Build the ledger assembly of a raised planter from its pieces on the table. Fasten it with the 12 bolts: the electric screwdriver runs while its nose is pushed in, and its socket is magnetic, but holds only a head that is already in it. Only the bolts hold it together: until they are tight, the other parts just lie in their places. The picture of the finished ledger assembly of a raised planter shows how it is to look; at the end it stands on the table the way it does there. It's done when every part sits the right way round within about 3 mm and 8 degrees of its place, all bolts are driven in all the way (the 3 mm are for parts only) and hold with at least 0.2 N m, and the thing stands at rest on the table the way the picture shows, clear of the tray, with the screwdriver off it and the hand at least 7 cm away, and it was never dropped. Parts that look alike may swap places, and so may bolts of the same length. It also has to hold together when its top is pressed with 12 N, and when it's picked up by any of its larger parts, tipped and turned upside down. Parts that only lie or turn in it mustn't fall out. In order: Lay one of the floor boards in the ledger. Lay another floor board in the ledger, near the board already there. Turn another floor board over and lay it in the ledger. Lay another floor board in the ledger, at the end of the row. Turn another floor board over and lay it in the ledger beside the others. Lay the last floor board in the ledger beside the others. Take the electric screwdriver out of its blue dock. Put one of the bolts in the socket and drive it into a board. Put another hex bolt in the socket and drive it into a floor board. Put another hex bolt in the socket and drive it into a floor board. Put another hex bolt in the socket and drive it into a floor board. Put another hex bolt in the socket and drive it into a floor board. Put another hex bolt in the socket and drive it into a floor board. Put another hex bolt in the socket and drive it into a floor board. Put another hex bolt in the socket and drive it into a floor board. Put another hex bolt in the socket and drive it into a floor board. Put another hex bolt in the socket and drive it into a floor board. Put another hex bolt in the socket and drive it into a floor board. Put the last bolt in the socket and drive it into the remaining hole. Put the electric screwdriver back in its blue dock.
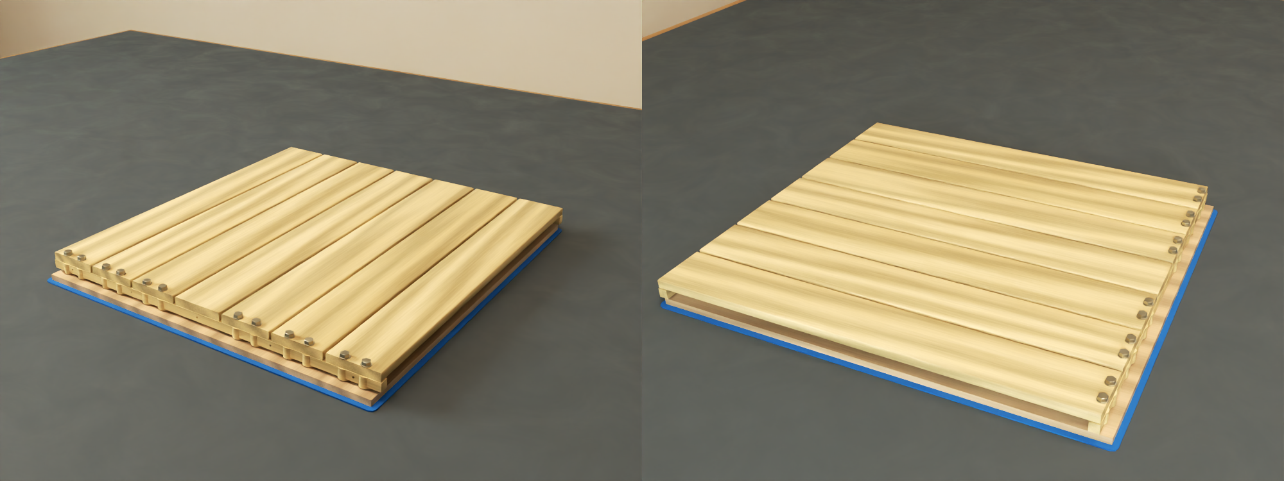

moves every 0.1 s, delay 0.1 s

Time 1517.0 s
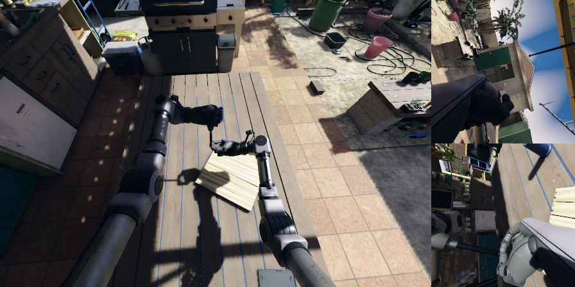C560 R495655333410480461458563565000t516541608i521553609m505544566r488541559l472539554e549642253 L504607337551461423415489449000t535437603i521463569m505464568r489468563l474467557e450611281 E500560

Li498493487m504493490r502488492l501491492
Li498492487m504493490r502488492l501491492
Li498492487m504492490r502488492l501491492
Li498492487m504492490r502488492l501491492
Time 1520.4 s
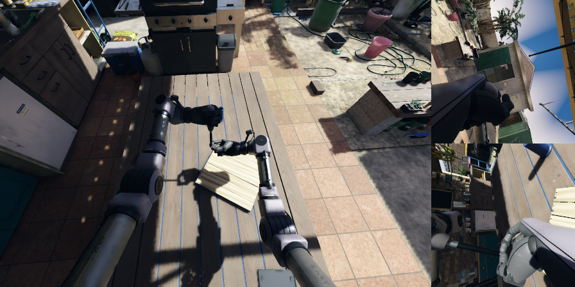C560 R495654334410480461458563565000t516542608i521553609m505544566r488541559l472539554e549642253 L504607337551461423415489449000t535437603i521463569m505464568r489468563l474467557e450611281 E500560

Rt500498500i500501500 Li498492487m504492490r502488492l501491492
Rt500498500i500502500 Li498492487m504492490r502488492l501491492
Rt500496500i500504500m500500502r500500501l500499501 Li498493487m504493490r502488492l501491492
Rt500495500m500499505r500499504l500499503 Li498493487m504493490r502488492l501491492
Ri500503501m500500506r500499505l500499504 Li498492487m504493490r502488492l501491492
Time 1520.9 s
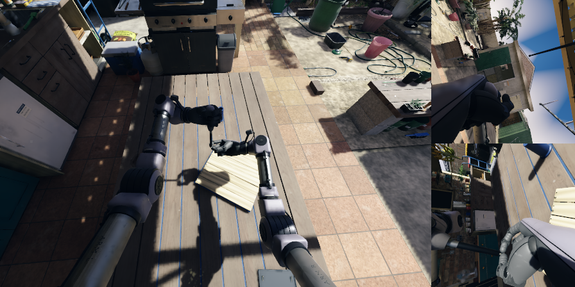C560 R495654334410480461458563565000t516539608i522556609m505544566r488541559l472539554e549642253 L504607337551461423415489449000t535437603i521463569m505464568r489468563l474467557e450611281 E500560

Rt500497501m500500505r500499505l500499504 Li498492487m504492490r502488492l501491492
Rt500498501i500502501m500500503l500499503 Li498492487m504492490r502488492l501491492
R504502501t499497500i500503500m500500502r500500502 Li498493488m504493490r502488492l501491492
R509505502t500497500 Li498493488m504493490r502488492l501491491
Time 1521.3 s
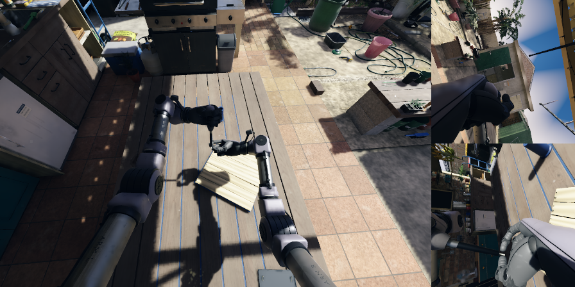C560 R495654334410480461458563565002t516534608i522559610m505544573r489540565l473538558e549642253 L504607337551461423415489449000t535437603i521463569m505464568r489468563l474467557e450611281 E500560

R522507502r500500501 Li498492487m504493490r502488492l501491491
R533508501501500500500 Li498492487m504493490r502488492l501491492
R538510503504498496500 Li498492487m504492490r502488492l501491492
R534510507507497492500 L501501500501499500500i498492488m504492490r502488493l501491492
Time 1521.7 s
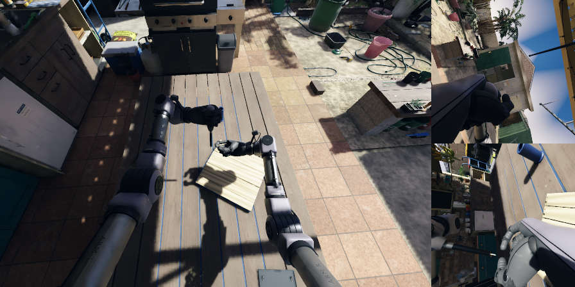C560 R504657334410480461458562566006t516532608i522561609m505544574r489540566l473537559e556642254 L504607337551461423415489449000t535437603i521463569m505464568r489468563l474468557e450611281 E500560

R523509511510496490500 L501508502503494501500i498493487m504493490r502488492l501491492
R514509511512495488500 L501517503505489502500i498493487m504493490r502488492l501491492
R510508512512495487500 L502522503506487503500i498493487m504493490r502488492l501491492
R508507513512495487500 L504522504507486503500i498492487m504492490r502488492l501491492
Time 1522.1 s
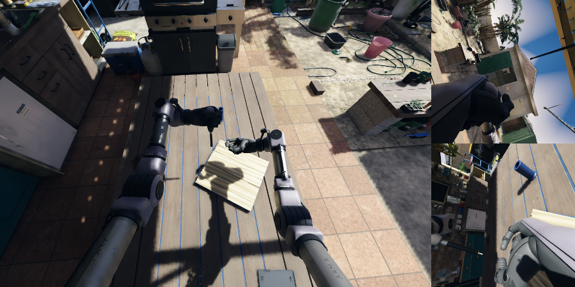C560 R516663338411502454463558573006t516532608i522561609m505544574r489540566l473537559e561635262 L504612338560466428421491439000t535437603i521463569m505464568r489468563l474467557e449619276 E500560

R507507512512495487500 L505521504507485503500i498492487m504492490r502488492l501491492
R507508511512495487500 L504522504506485503500i498492487m504493490r502488492l501491492
R507509511511495488500 L504523503506485503500i498493488m504493490r502488492l501491492
R506508513512495488500 L504522503507484503500i498493488m504493490r502488492l501491492
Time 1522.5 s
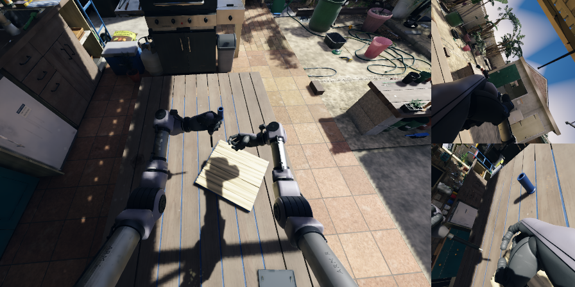C560 R519668343418528450468550580006t516532608i522561609m505544574r489540566l473537559e559630268 L507623341576476440437495422000t535437603i521463569m505464568r489468563l474467557e450629268 E500560

R506507513512495487500 L505521504507485502500i498492487m504493490r502488492l501491492
R506508511512495487500 L505523503506485502500i498492487m504493490r502488492l501491492
R507508512512496487500 L505524504506485503500i498492487m504493490r502488492l501491492
R507508511512496487500 L505526503506485503500i498493487m504493490r502488492l501491492
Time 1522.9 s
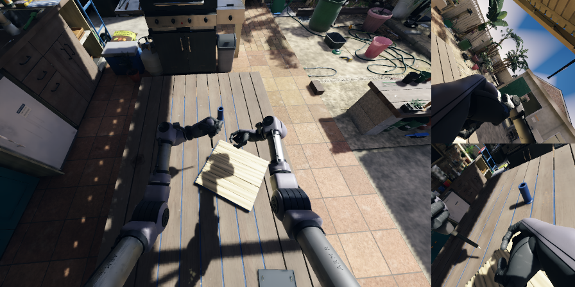C560 R522672348428548451470542585006t516532608i522561609m505544574r489540566l473537559e557626271 L509631343587483455454501411000t535437603i521463569m505464568r489468563l474467557e451635261 E500560

R506508511512495488500 L505528503506487503500i498493487m504492490r502488492l501491492
R506508511512495488500 L504531502505490502500i498492487m504492490r502488492l501491492
R506508511512495487500 L502529501502494501500i498492487m504493490r502488492l501491492
R505508511512495487500 L500524500i498492488m504493490r502488492l501491492
